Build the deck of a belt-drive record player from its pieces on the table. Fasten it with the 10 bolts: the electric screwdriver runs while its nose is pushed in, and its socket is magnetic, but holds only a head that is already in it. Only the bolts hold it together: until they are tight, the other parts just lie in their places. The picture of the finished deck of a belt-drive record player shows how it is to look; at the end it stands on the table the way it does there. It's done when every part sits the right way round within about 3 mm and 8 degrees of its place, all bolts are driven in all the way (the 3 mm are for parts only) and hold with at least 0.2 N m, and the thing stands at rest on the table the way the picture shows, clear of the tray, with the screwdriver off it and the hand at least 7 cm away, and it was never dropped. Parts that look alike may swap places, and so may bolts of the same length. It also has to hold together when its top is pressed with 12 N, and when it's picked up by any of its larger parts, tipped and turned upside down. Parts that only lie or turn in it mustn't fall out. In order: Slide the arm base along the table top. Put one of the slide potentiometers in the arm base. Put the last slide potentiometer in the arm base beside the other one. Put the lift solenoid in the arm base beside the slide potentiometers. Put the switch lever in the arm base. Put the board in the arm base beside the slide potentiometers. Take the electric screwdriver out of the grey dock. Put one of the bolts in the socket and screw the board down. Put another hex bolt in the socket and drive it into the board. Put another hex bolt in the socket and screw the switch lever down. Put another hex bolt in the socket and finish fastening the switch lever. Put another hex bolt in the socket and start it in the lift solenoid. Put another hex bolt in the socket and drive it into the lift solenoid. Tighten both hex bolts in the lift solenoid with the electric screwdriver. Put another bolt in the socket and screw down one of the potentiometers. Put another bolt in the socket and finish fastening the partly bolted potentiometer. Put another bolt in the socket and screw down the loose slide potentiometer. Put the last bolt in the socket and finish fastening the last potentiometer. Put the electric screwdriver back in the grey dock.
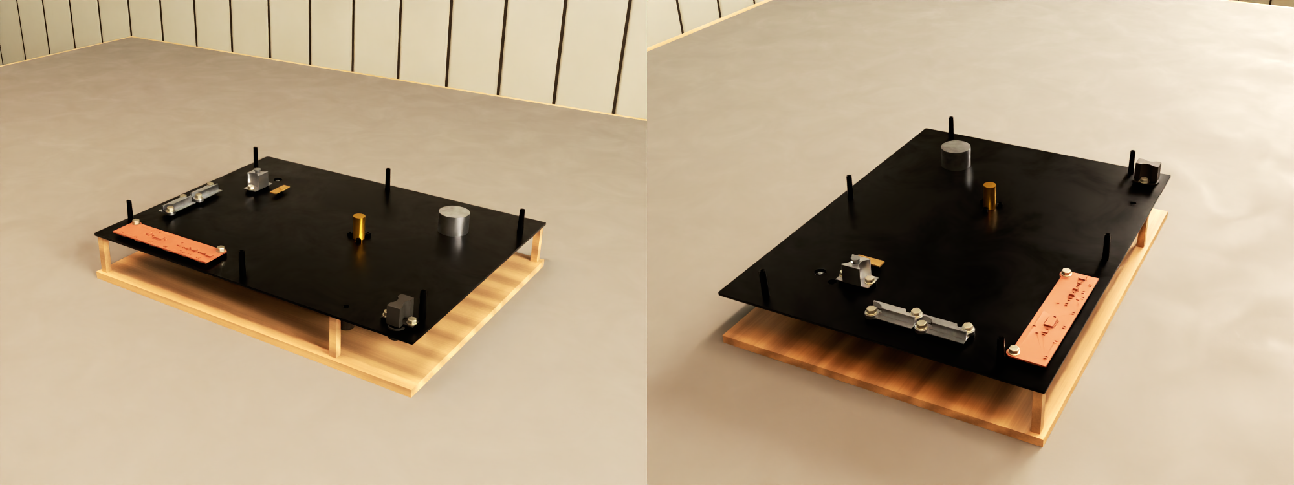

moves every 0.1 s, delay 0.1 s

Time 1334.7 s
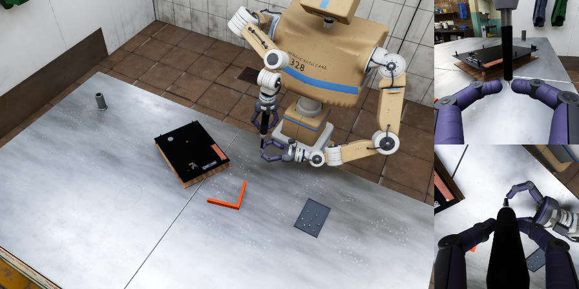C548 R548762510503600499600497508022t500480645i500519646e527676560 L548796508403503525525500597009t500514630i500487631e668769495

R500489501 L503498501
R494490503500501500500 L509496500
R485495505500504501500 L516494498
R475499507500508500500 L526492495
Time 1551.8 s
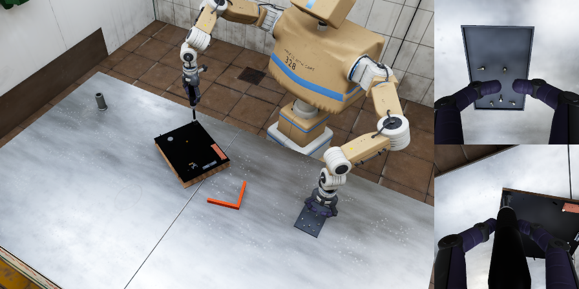C548 R476768559502600497563496422022t500481645i500519646e499685608 L598806435499600500587500452012t500515630i500486631e643712454

hold
hold
hold
hold
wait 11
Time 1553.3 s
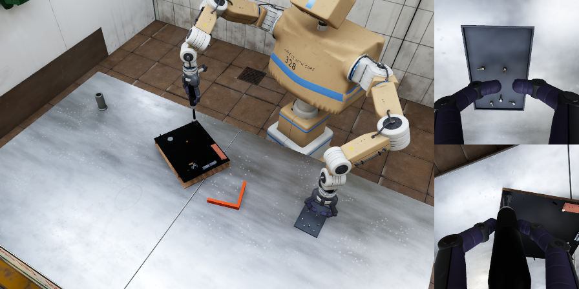C548 R476768559502600497563496422022t500481645i500519646e499685608 L598806435499600500587500452012t500515630i500486631e643712454

hold
hold
hold
hold
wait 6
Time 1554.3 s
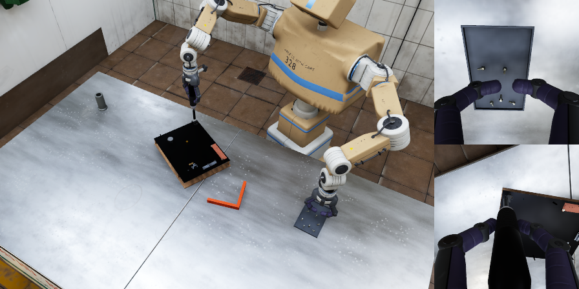C548 R476768559502600497563496422022t500481645i500519646e499685608 L598806435499600500587500452012t500515630i500486631e643712454

hold
hold
hold
hold
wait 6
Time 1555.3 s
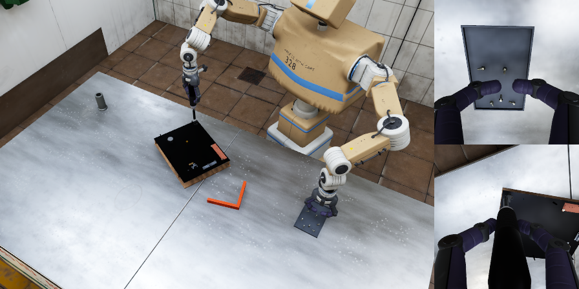C548 R476768559502600497563496422022t500481645i500519646e499685608 L598806435499600500587500452012t500515630i500486631e643712454

hold
hold
hold
hold
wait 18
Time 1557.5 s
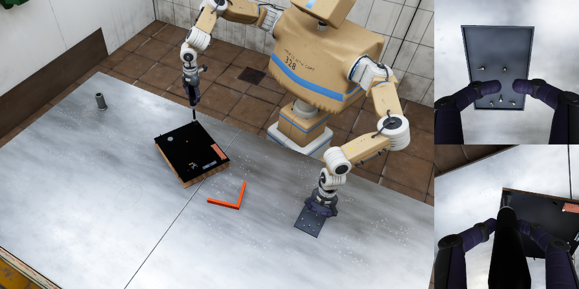C548 R476768559502600497563496422022t500481645i500519646e499685608 L598806435499600500587500452012t500515630i500486631e643712454

hold
hold
hold
hold
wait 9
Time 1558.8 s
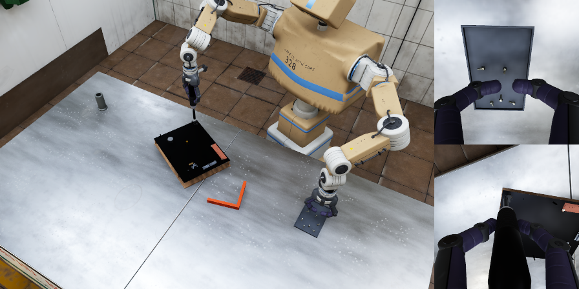C548 R476768559502600497563496422022t500481645i500519646e499685608 L598806435499600500587500452012t500515630i500486631e643712454

hold
hold
hold
hold
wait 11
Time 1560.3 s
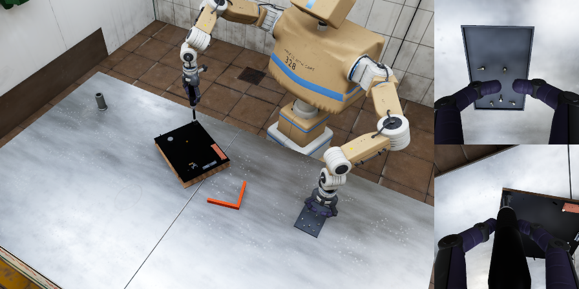C548 R476768559502600497563496422022t500481645i500519646e499685608 L598806435499600500587500452012t500515630i500486631e643712454

hold
hold
hold
hold
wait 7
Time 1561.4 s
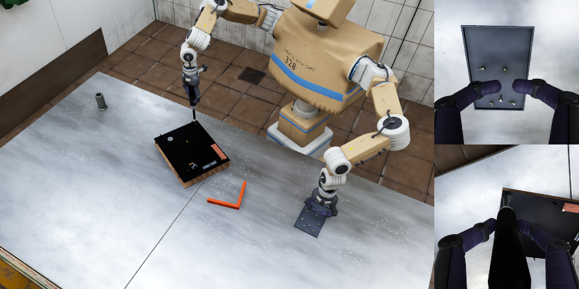C548 R476768559502600497563496422022t500481645i500519646e499685608 L598806435499600500587500452012t500515630i500486631e643712454

hold
hold
hold
hold
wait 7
